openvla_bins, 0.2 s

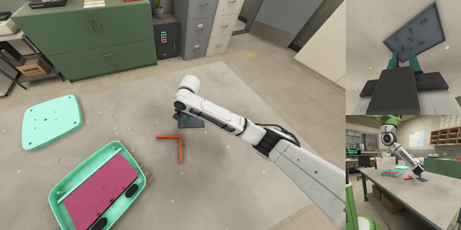R 60 19 642, -1 56 83, 93 30 -20, 30. Base. Head -20 56. Camera 1346, 0 -56 -83

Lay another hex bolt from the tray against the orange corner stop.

128 132 131 128 128 128 30 128 128 128 128 128
